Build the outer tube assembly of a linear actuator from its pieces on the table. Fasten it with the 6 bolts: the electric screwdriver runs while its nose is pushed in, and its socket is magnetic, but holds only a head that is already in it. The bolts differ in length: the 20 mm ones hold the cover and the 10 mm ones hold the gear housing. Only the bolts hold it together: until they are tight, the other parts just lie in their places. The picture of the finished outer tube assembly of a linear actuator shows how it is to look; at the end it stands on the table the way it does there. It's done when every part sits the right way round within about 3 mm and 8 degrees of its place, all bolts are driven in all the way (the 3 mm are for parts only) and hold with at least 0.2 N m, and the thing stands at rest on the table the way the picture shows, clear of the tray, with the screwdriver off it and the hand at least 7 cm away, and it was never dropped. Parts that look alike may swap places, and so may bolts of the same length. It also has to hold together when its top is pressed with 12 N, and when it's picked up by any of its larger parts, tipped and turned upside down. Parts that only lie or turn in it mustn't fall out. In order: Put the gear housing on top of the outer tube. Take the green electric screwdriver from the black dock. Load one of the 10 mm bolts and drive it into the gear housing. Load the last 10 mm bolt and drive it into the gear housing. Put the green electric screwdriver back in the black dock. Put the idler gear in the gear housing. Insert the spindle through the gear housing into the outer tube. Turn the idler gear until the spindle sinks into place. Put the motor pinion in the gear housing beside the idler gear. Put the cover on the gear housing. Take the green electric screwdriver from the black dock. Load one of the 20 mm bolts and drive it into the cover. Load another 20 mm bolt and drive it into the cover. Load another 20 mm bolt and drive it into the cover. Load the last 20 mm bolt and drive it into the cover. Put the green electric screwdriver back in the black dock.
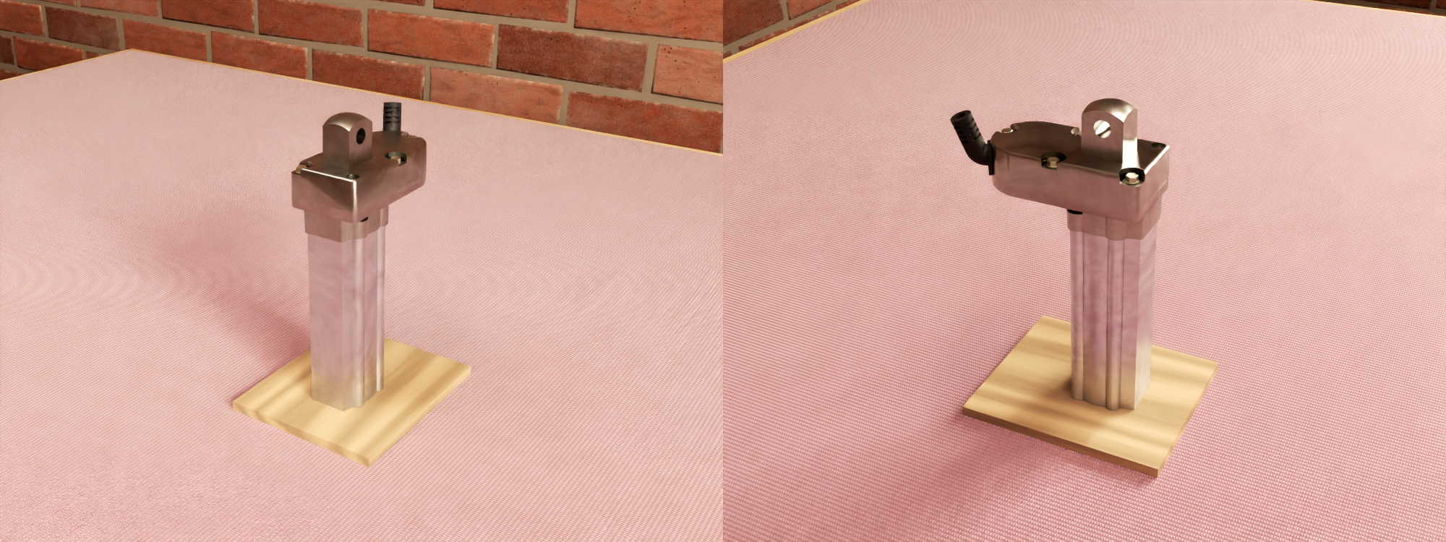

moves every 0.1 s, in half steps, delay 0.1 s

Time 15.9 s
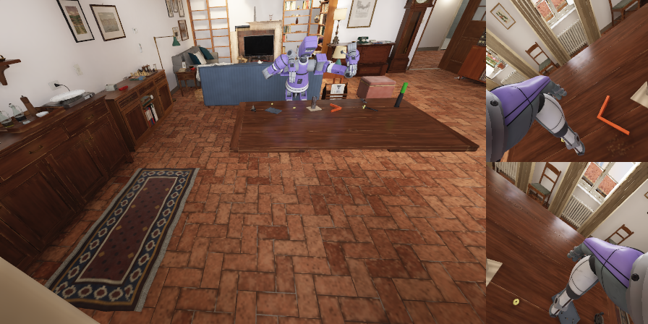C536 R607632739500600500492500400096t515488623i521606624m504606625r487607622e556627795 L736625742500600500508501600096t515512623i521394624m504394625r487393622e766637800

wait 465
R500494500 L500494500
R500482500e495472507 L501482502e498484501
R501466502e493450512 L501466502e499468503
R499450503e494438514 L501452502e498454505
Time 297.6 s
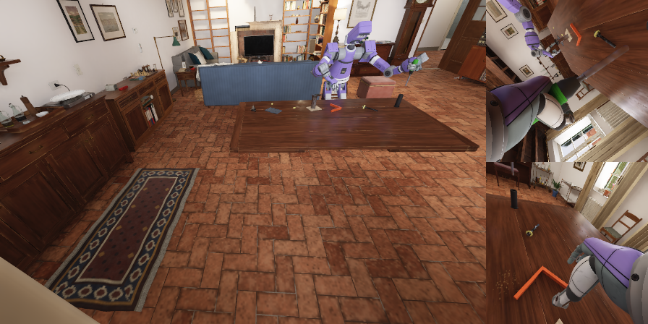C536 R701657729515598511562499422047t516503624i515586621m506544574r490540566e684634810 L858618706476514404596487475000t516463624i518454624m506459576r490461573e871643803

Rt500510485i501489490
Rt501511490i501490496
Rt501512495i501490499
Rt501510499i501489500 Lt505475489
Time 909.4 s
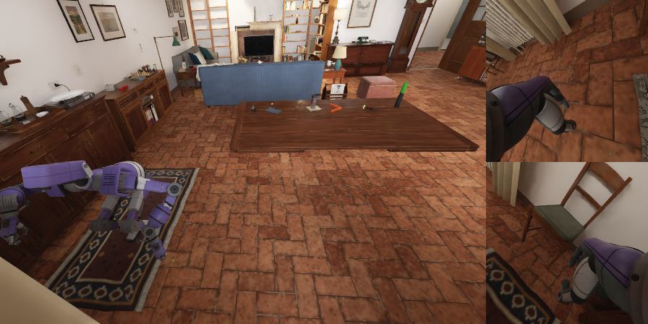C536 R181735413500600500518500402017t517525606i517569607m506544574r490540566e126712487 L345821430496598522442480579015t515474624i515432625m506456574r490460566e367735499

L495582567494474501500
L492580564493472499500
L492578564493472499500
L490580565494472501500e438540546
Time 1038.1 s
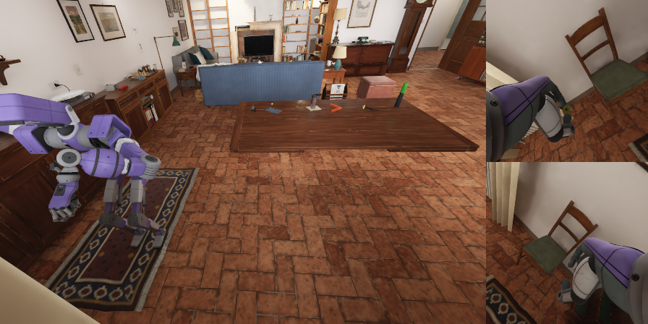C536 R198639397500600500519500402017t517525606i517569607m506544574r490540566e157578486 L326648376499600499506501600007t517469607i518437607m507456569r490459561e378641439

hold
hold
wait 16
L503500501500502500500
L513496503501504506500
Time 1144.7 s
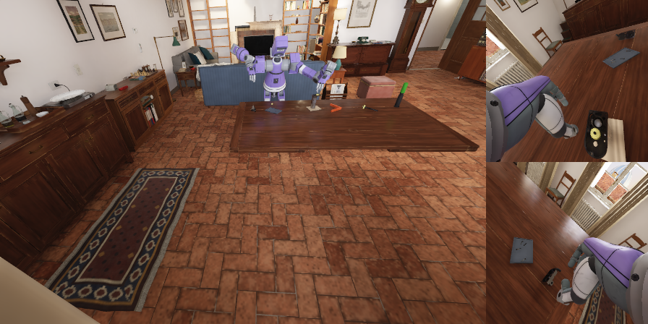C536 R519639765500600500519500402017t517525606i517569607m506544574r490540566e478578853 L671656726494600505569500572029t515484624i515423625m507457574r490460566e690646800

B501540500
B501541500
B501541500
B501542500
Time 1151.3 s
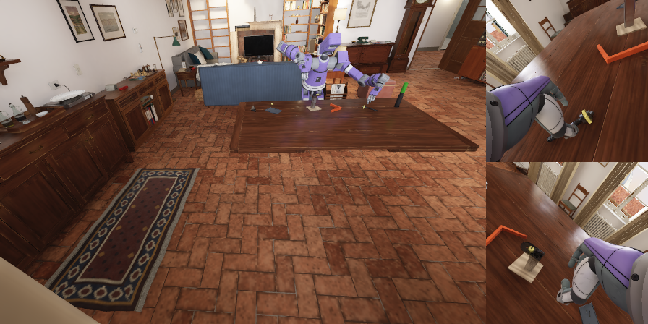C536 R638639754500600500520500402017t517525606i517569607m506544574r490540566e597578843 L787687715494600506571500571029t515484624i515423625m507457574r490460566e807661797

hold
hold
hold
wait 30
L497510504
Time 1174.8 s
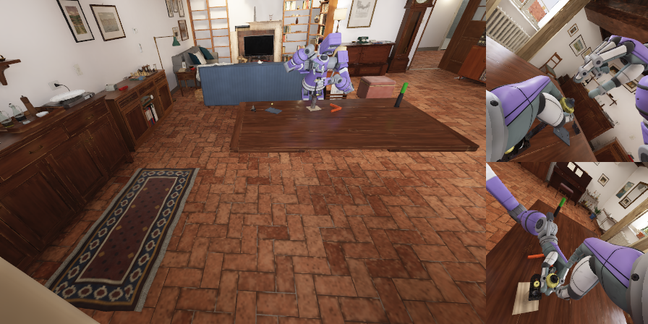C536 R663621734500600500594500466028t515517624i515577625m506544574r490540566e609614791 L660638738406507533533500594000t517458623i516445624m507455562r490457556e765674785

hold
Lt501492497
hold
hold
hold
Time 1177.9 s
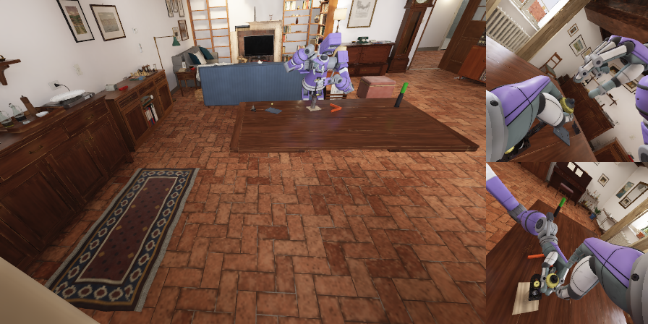C536 R663621734500600500594500466028t515517624i515577625m506544574r490540566e609614791 L660638738406507533533500594000t516457623i516445624m507455562r490457556e765674785

L502500504496500491500
L502500504496500491500
L499500503496500493500
hold
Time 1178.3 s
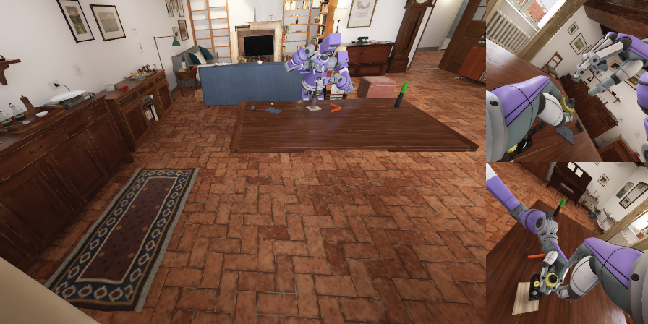C536 R663621734500600500594500466028t515517624i515577625m506544574r490540566e609614791 L660638739406513533533501594000t516457623i516445624m507455562r490457556e766673784

hold
L501500502499500498500
Lt502493498
hold
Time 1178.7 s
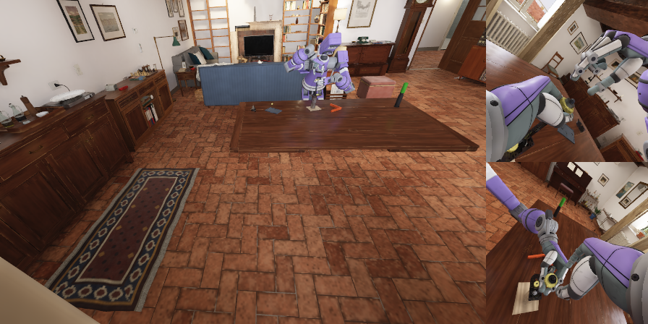C536 R663621734500600500594500466028t515517624i515577625m506544574r490540566e609614791 L660638739407514533533501594000t516457623i516445624m507455562r490457556e766672784

Li501507498
Lt501492497
hold
Li501508497
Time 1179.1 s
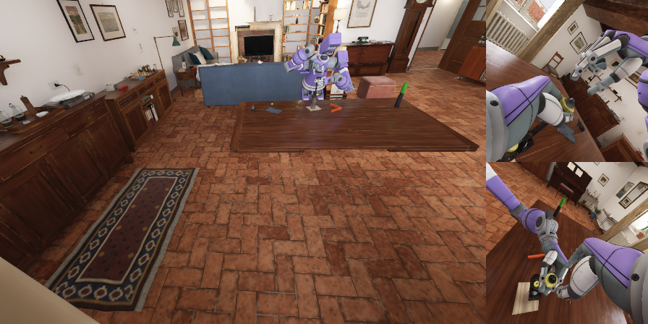C536 R663621734500600500594500466028t515517624i515577625m506544574r490540566e609614791 L660638739407515533533501594000t517458623i516445624m507455562r490457556e766672784

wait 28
Lt500492497
hold
hold
hold
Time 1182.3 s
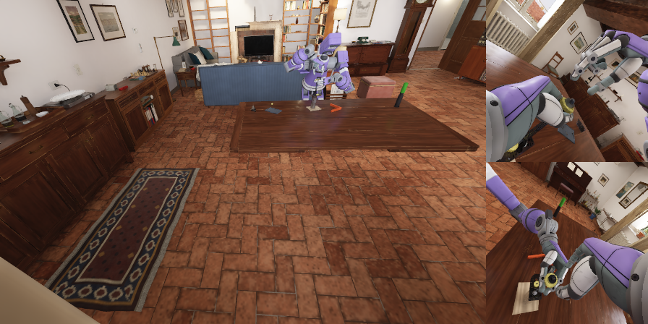C536 R663621734500600500594500466028t515517624i515577625m506544574r490540566e609614791 L660638739407514533533501594000t516458623i516445624m507455562r490457556e766672784

hold
hold
hold
hold
Lt501492497
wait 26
L500502500
L500506500
L499510498501500502500
L499510498
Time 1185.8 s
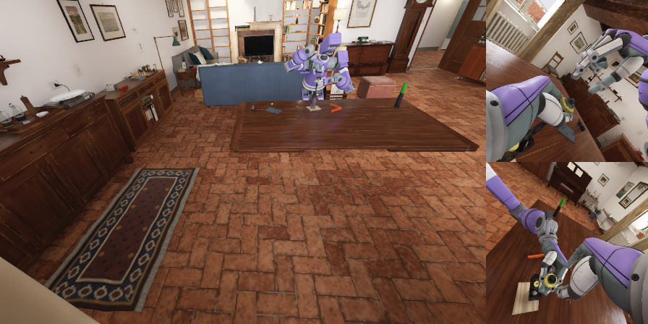C536 R663621734500600500594500466028t515517624i515577625m506544574r490540566e609614791 L660639739407514533533501594000t516457623i516445624m507455562r490457556e766672784

L500510500499500503500
R500502500 L501510502
R500506500 L500510500
R500510500 L500510500
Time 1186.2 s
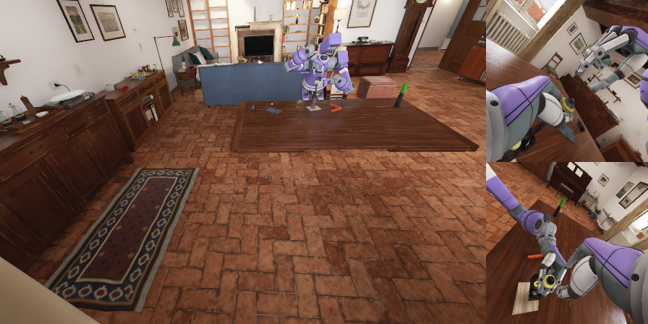C536 R663621734500600500594500466028t515517624i515577625m506544574r490540566e609614791 L660641739406513533533502594000t516457623i516445624m507455562r490457556e766674785

R500512500 L500508500t502492498
R500512500 L500508500
R500510500 L500508500t502492497
R500510500 L500510500t501492497
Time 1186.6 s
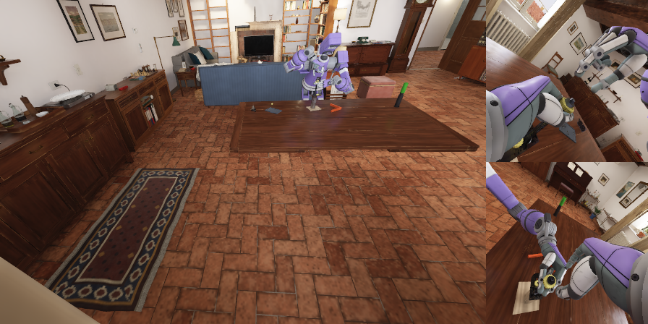C536 R663624734500600500594500466028t515517624i515577625m506544574r490540566e608615792 L660644739406513533533502594000t517458623i516445624m507455562r490457556e766675786

R501510502 L502510499
R501512502 L502510499
R500512500 L500510500
R499512498 L500508500
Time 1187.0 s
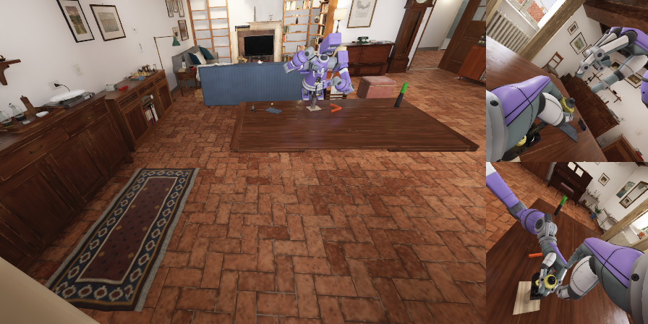C536 R663626734500600500594500466028t515517624i515577625m506544574r490540566e607616792 L660645739406513533533502594000t517457623i516445624m507455562r490457556e767676787

R500512500 L500508500
R500510500 L500510500
R500510500 L500510500
R500512500 L500510500
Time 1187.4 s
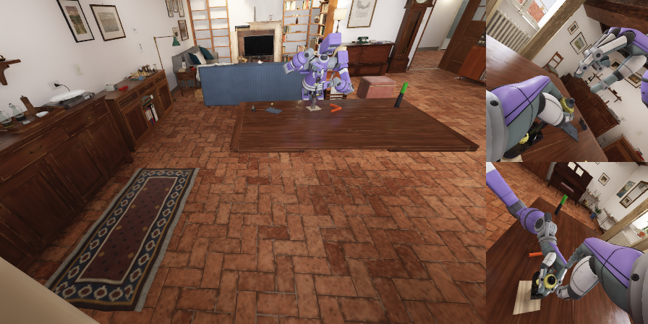C536 R663628734500600500594500466028t515517624i515577625m506544574r490540566e607618792 L660648739406513533533502594000t517457623i516445624m507455562r490457556e767676787

R500512500 L500510500
R500512500 L500510500
R500510500 L500508500
R500512500 L498510501
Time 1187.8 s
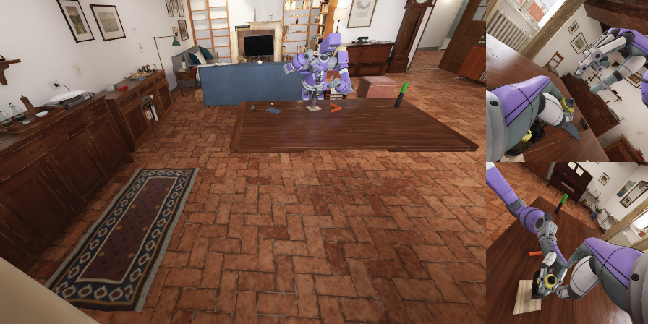C536 R663631734500600500594500466028t515517624i515577625m506544574r490540566e606619793 L660650739406513533533502594000t517457623i516445624m507455562r490457556e767677788

R500512500 L498510501
R500512500 L500510500
R501512502 L500510500
R501512502 L500510500
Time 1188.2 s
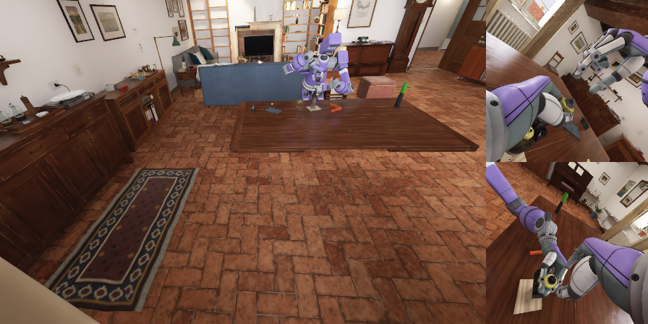C536 R663633734500600500594500466028t515517624i515577625m506544574r490540566e606621793 L660652739406513533533502594000t517457623i516445624m507455562r490457556e767678789

R500510500 L500508500
R498510501 L500508500
R498512501 L500510500
R500512500 L500510500
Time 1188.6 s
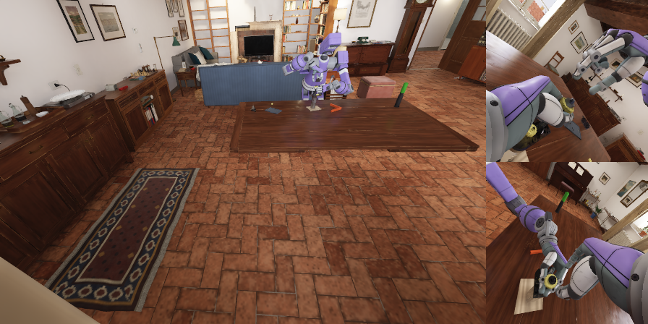C536 R663636734500600500594500466028t515517624i515577625m506544574r490540566e605622794 L660654739406513533533502594000t517457623i516445624m507455562r490457556e767679790

R500512500 L502510499
R500512500 L502510499
R500510500 L500510500
R500510500 L498508501
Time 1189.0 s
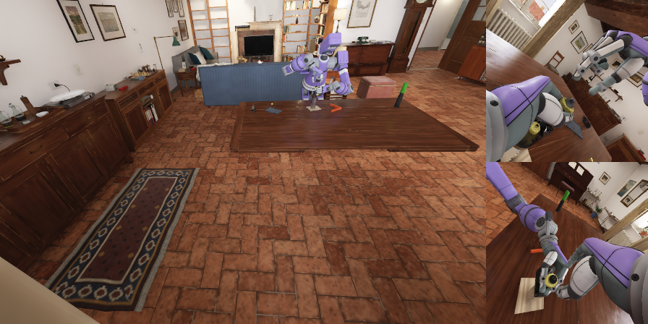C536 R663638734500600500594500466028t515517624i515577625m506544574r490540566e605623794 L660656739406513533533502594000t517457623i516445624m507455562r490457556e767679790

R500512500 L500508500
R500512500 L501508502
R500510500e496498504 L501508502t500492497
L500504500
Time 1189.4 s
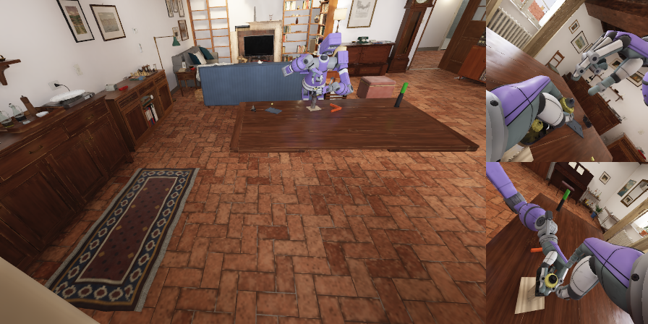C536 R663641734500600500594500466028t515517624i515577625m506544574r490540566e604625795 L660658739406513533533502594000t517457623i516445624m507455562r490457556e767680791

hold
R500500500
hold
hold
hold
hold
hold
hold
hold
hold
hold
Lt501492497
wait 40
Lt502492497
hold
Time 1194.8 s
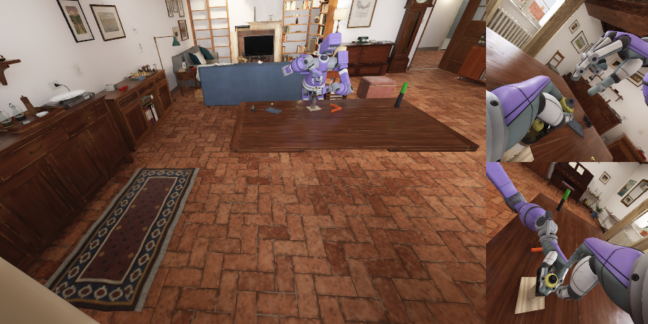C536 R663641734500600500594500466028t515517624i515577625m506544574r490540566e604624795 L660659739406513533533502594000t516457623i516445624m507455562r490457556e767680791

hold
hold
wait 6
Lt500493498
hold
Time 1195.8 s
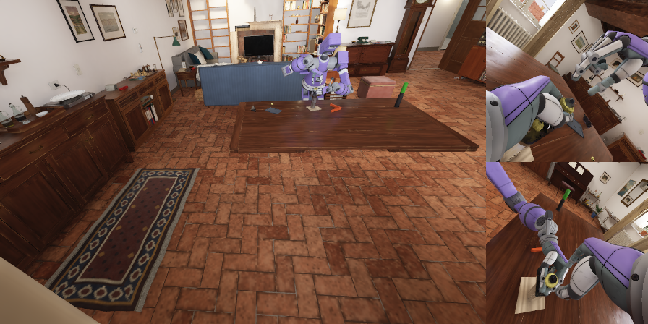C536 R663641734500600500594500466028t515517624i515577625m506544574r490540566e604624795 L660659739406513533533502594000t517457623i516445624m507455562r490457556e767680791

hold
Lt501492497
hold
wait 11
R501504502
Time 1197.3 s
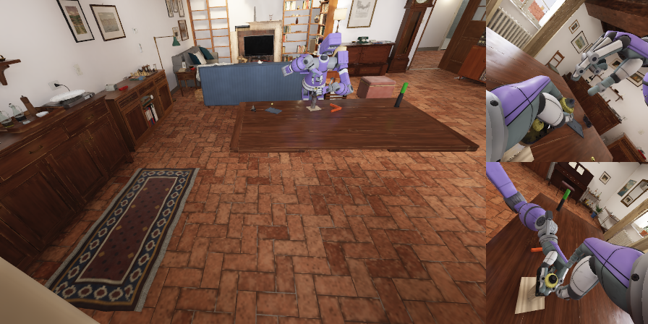C536 R663641734500600500594500466028t515517624i515577625m506544574r490540566e604624795 L660659739406513533533502594000t516457623i516445624m507455562r490457556e767680791

R503514505499500498500
R503528510497500499500
R503542514497500499500
R503546514497498499500
